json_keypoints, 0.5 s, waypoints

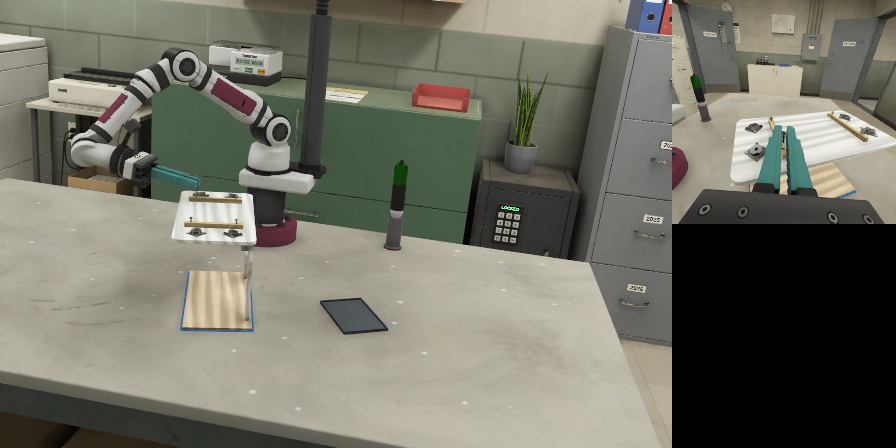R 359 -66 230, -1 99 -16, 100 0 -3, 6. Camera 1778 473 669, -94 -15 -32, -19 98 9
{"arm": {"points": [360.1, -184.2, 249.8, 346.3, -65.8, 230.8, 372.3, -65.7, 230.0]}}

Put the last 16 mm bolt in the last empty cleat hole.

{"arm": {"points": [360.5, -185.6, 245.4, 349.7, -67.3, 225.9, 369.7, -67.2, 225.3]}}
